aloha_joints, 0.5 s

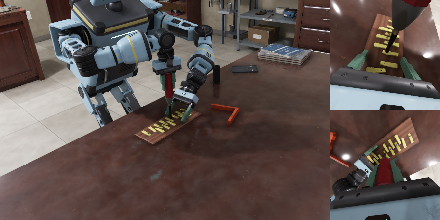R joints 118 21 -81 86 -92 99 -95, 550 -85 185, 0 0 -100, -35 -94 0, 33. L joints 107 20 -104 79 -55 30 -57, 548 -59 27, 2 -77 -64, -100 -3 0, 90. Torso joints 375. Base. Camera 1437 -889 731, -66 58 -48, 69 72 -8
[1.865, 0.356, -1.819, 1.386, -0.967, 0.520, -0.994, 0.82, 2.067, 0.370, -1.407, 1.495, -1.600, 1.726, -1.665, 0.30, 0.375, 0.000, 0.000, 0.000]

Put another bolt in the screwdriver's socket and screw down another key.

[1.861, 0.352, -1.822, 1.381, -0.968, 0.522, -0.995, 0.82, 2.068, 0.364, -1.407, 1.469, -1.596, 1.731, -1.684, 0.00, 0.375, 0.000, 0.000, 0.000]
